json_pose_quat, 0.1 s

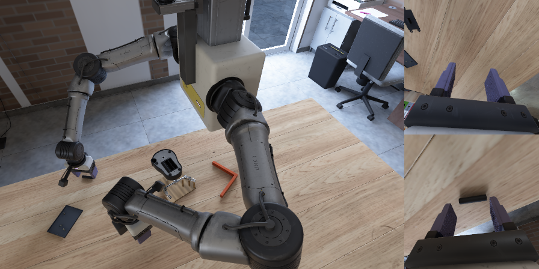R 560 -77 800, -4 -7 -100, 87 -49 0, 62. L 401 350 1018, 0 0 -100, -32 95 0, 55. Base. Camera 357 665 1701, -29 -61 -73, -91 41 2
{"right": {"position": [0.560, -0.077, 0.800], "rotation": [0.021, 0.862, 0.506, -0.035], "gripper": 0.062}, "left": {"position": [0.401, 0.350, 1.018], "rotation": [0.001, -0.161, 0.987, -0.001], "gripper": 0.055}, "base": [0.000, 0.000, 0.000]}

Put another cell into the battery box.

{"right": {"position": [0.565, -0.072, 0.798], "rotation": [0.081, 0.852, 0.500, -0.134]}, "left": {"position": [0.401, 0.351, 1.019]}}
